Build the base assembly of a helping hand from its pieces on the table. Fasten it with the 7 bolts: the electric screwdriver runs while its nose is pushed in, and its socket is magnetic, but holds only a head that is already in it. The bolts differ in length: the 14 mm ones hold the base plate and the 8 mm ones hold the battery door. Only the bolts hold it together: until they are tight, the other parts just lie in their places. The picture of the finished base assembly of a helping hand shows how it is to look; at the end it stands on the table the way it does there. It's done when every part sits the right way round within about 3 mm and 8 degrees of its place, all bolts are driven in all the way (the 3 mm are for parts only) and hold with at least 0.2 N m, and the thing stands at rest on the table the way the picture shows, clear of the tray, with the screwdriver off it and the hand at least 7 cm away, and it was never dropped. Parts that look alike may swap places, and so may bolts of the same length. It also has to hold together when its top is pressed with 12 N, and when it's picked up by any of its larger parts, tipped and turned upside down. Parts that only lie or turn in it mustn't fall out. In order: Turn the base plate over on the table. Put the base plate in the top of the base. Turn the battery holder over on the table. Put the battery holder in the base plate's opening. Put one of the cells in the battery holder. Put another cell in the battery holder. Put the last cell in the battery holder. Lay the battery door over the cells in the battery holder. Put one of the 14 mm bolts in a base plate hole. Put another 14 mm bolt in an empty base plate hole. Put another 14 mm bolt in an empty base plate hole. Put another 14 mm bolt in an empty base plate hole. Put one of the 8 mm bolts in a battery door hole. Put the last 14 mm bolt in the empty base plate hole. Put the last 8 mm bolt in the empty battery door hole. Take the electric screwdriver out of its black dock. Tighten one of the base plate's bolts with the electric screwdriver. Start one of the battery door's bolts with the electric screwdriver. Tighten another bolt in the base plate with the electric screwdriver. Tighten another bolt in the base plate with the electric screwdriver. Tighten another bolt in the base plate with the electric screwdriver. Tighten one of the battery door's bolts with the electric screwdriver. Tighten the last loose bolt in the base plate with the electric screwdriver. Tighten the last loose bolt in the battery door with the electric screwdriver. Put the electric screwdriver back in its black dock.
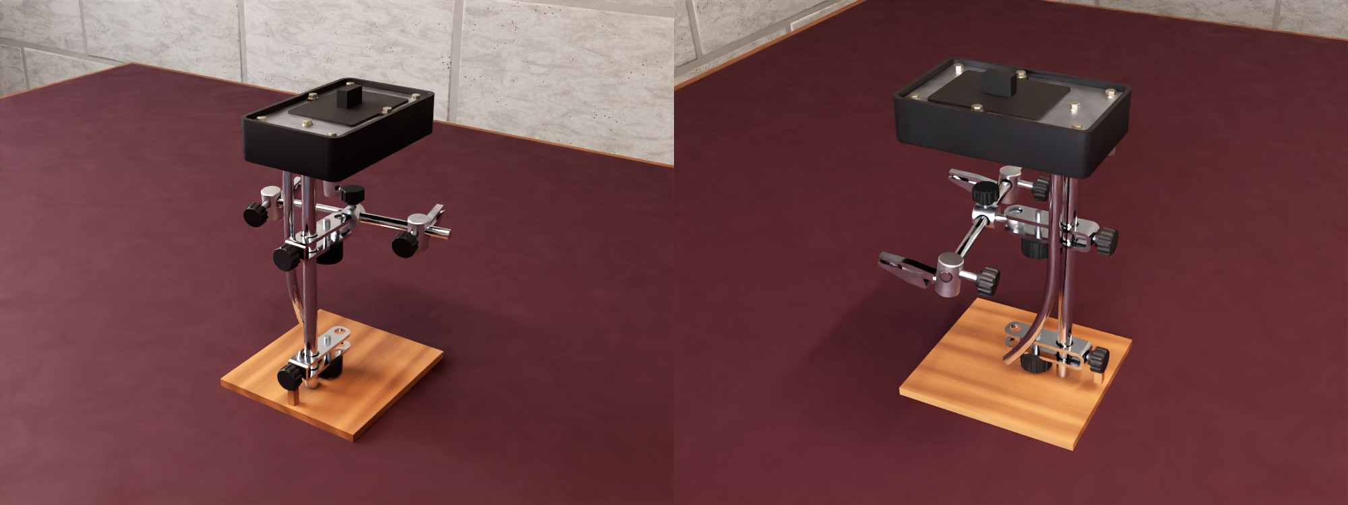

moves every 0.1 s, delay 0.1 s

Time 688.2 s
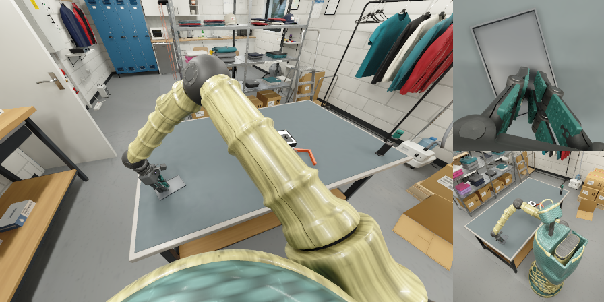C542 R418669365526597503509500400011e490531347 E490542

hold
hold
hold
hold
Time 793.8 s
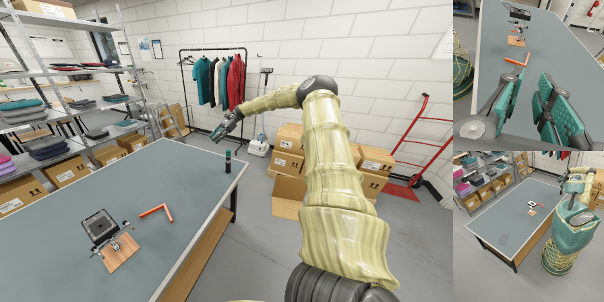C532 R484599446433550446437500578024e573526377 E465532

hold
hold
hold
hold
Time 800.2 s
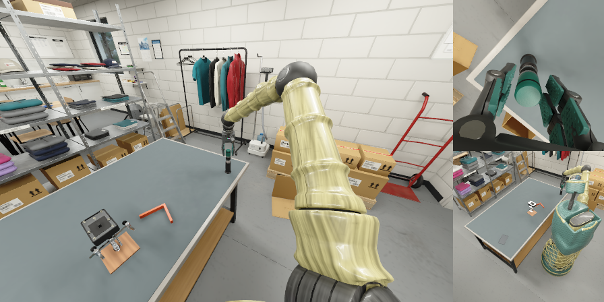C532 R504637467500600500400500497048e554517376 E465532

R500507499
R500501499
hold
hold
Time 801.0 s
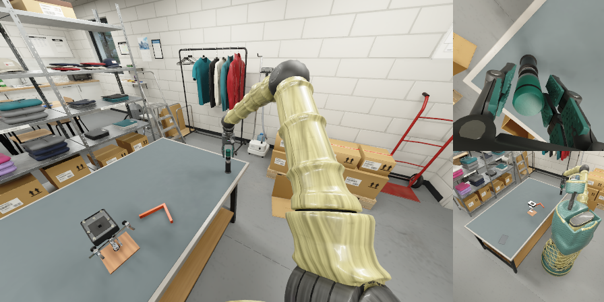C532 R504640467500600500400500497048e549516376 E465532

hold
hold
hold
hold
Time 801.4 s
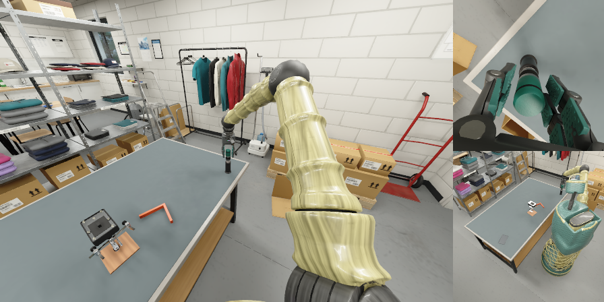C532 R504640467500600501400500497048e548516376 E465532

hold
hold
hold
hold
hold
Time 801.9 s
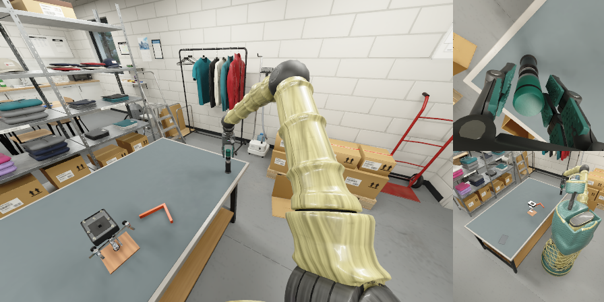C532 R504640467500600501400500497048e548516376 E465532

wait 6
R500499500500500500462
hold
hold
hold
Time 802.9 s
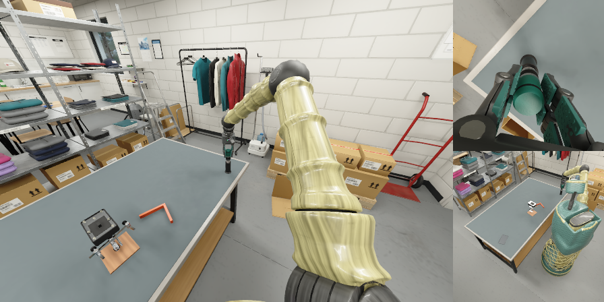C532 R504640467500600500400500497032e548516376 E465532

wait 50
E514502
E541504
E575508
E605511
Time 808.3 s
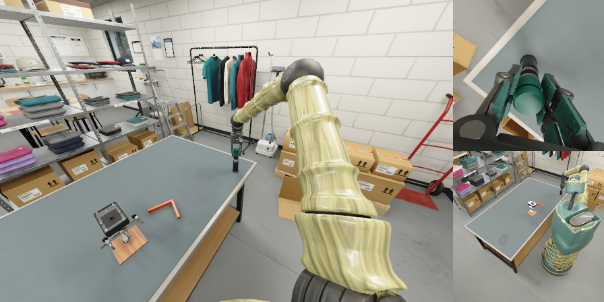C532 R527639466500600501400500507032e562516371 E470532

E622512
R499500499 E624512
E609510
E578508
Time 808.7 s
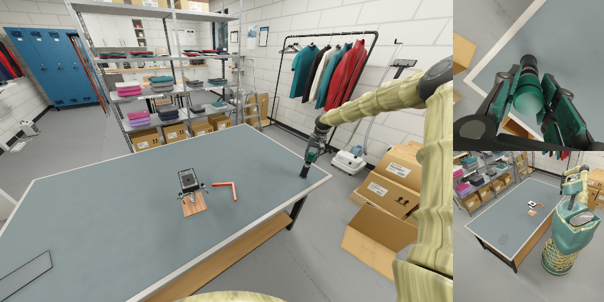C535 R640638423500600501416500555032e624515323 E499535

hold
hold
hold
hold
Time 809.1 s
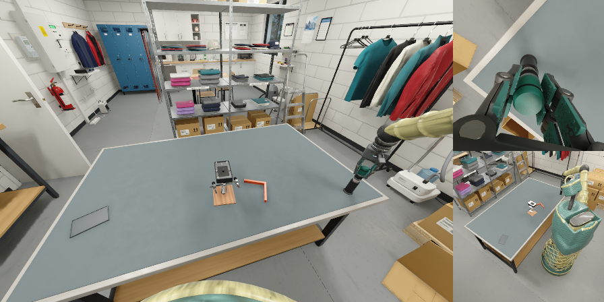C537 R677638390500600501429500571032e641514296 E511536

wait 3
R499499500
R500491500499500501500
R500481500
R499472500499499500500
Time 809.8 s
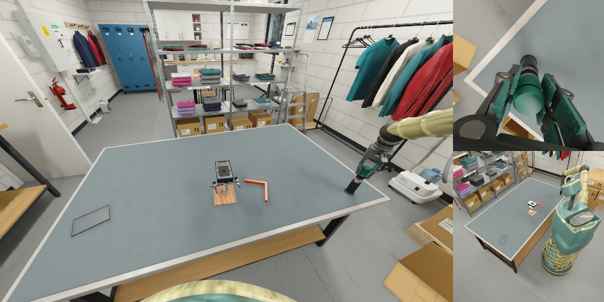C537 R677636390500600500429500571032e641514295 E511536

R498467499
R496464500500499500500
R494465500500497500500
R491464499500495500500e497484487
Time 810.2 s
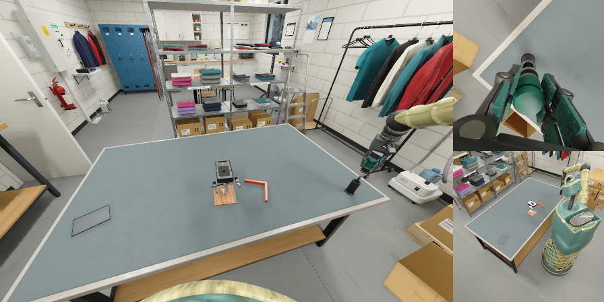C537 R676620390500600499427500569032e638506291 E511536

R486465497500493500500
R478465496500489501500
R471466497500485500500
R464470497500481500500
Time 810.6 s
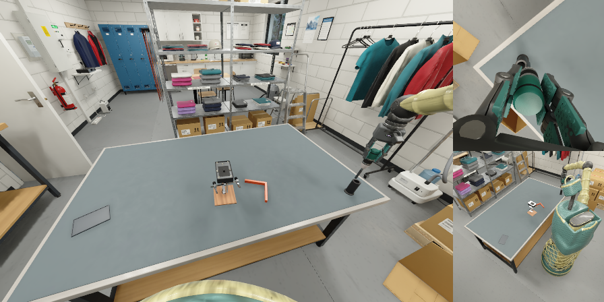C537 R669608389500600500419500559032e636500286 E511536

R457474495499478500500
R454479494499476500500e495485485
R450482494500474501500
R450485495500473501500
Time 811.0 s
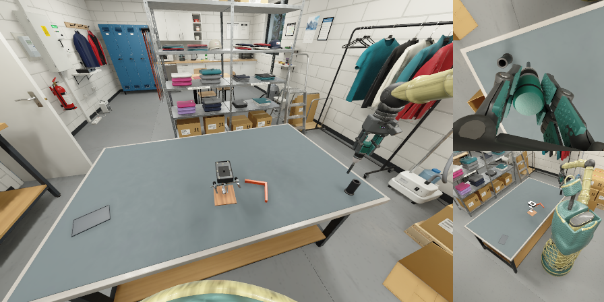C537 R651597387501600500404501527032e633492279 E511536

R450487496500473500500
R450488496499473500500e496494494
R451489495499473501500
R451488494500473501500
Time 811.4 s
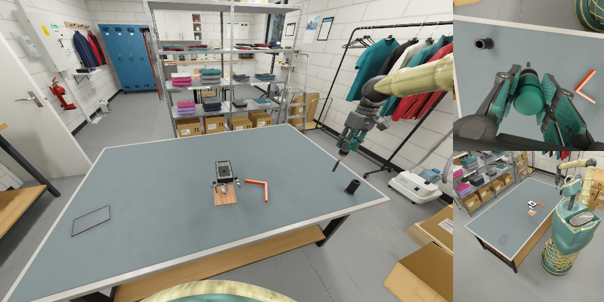C537 R629592385501600499401501486032e630487275 E511536

R451487494500473501500
R448486494500473500500e497496497
R447486494500473500500
R450485493500473501500
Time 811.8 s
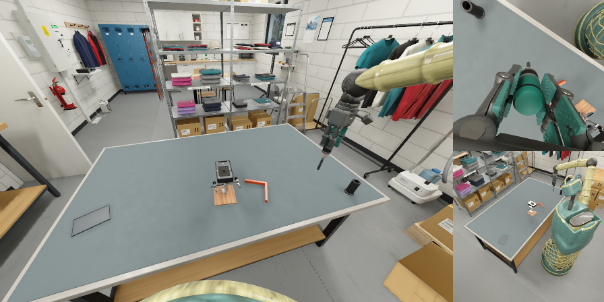C537 R604586382501600500418501443032e627484273 E511536

R453485493500473501500
R452487492500472501500
R450489493499473500500e496500506
R451490493499473500500
